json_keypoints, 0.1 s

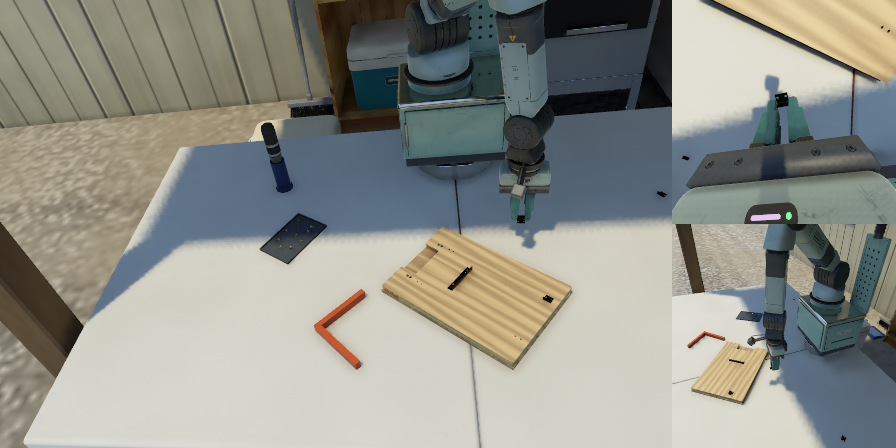R 318 126 840, 0 0 -100, -10 -99 0, 16. Camera 1205 -51 1654, -72 -19 -67, -10 98 -16
{"arm": {"points": [318.6, 125.6, 959.9, 319.9, 143.7, 839.9, 316.3, 108.2, 839.8]}}

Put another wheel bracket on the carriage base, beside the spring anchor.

{"arm": {"points": [343.9, 84.8, 958.9, 347.3, 100.2, 838.8, 340.0, 68.2, 839.0]}}
